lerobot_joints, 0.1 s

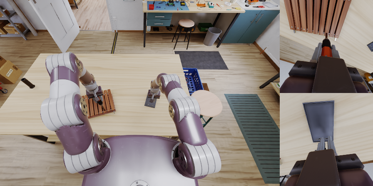R joints -11 78 14 58 0 30 17, 531 -99 824, -1 0 -100, -11 -99 0, 12. L joints 18 35 35 84 0 25 2, 440 310 970, -2 0 -100, 33 -94 0, 31. Torso joints 851. Base. Camera 14 2 1714, 55 1 -83, 2 -100 0
{"right_j1.pos": -10.8, "right_j2.pos": 78.3, "right_j3.pos": 14.1, "right_j4.pos": 57.5, "right_j5.pos": -0.1, "right_j6.pos": 30.1, "right_j7.pos": 16.9, "right_grip.pos": 13, "left_j1.pos": 18.0, "left_j2.pos": 35.0, "left_j3.pos": 35.4, "left_j4.pos": 84.5, "left_j5.pos": -0.4, "left_j6.pos": 25.1, "left_j7.pos": 2.0, "left_grip.pos": 33, "t1.pos": 851.0, "forward.pos": 0.0, "left.pos": 0.0, "turn_left.pos": 0.0}

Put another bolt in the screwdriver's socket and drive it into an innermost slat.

{"right_j1.pos": -10.8, "right_j2.pos": 78.3, "right_j3.pos": 14.1, "right_j4.pos": 57.5, "right_j5.pos": -0.1, "right_j6.pos": 30.2, "right_j7.pos": 17.0, "right_grip.pos": 13, "left_j1.pos": 18.0, "left_j2.pos": 35.3, "left_j3.pos": 35.5, "left_j4.pos": 84.3, "left_j5.pos": -0.3, "left_j6.pos": 24.9, "left_j7.pos": 1.8, "left_grip.pos": 0, "t1.pos": 850.8, "forward.pos": 0.0, "left.pos": 0.0, "turn_left.pos": 0.0}
